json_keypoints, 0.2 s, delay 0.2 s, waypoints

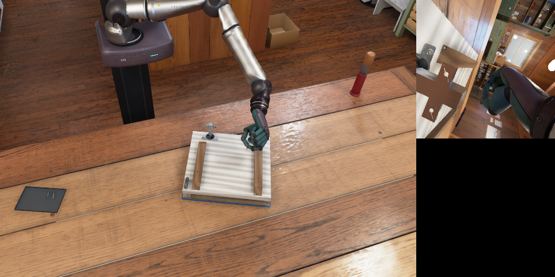R 612 305 136, 37 -85 -38, 91 41 -3, 0, tips 18 40 106, 19 53 107, 7 43 68, -10 42 61, -22 40 54. Base. Camera 1364 -77 1087, -64 21 -74, 30 95 1
{"arm": {"points": [567.8, 406.9, 181.5, 602.5, 300.7, 136.6, 620.7, 308.8, 136.0], "thumb": [18.2, 40.5, 105.8], "index": [19.0, 53.4, 107.2], "middle": [6.8, 43.4, 68.1], "ring": [-9.9, 41.6, 60.7], "little": [-21.6, 40.2, 54.4]}, "base": [0.0, 0.0, 0.000]}

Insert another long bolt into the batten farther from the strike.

{"arm": {"points": [558.7, 457.5, 146.2, 606.5, 353.4, 109.1, 623.8, 363.5, 108.6], "thumb": [18.2, 41.5, 105.5], "index": [19.6, 51.4, 105.2], "middle": [6.8, 43.5, 67.4], "ring": [-9.9, 41.7, 60.8], "little": [-21.6, 41.0, 52.9]}, "base": [-0.1, -0.4, 0.000]}
